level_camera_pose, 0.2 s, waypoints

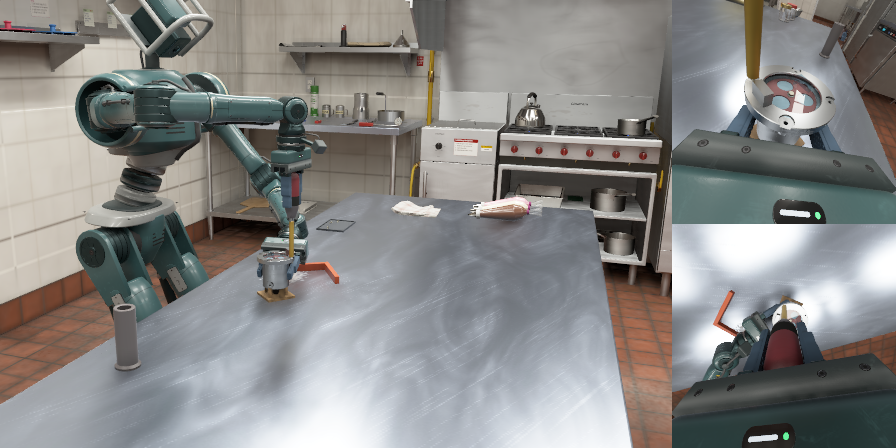R -98 315 1519, 1 100 -1, -43 -1 -90, 36. L -139 492 1526, -18 30 -94, -98 -1 18, 63. Base. Camera 553, 0 24 97, 100 -1 0
R475579630501600499457499410036 L465623632482530406402499518063 B500500500

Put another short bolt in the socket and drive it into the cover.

R475580630501600499457500410000 L465623632482530406402499518053
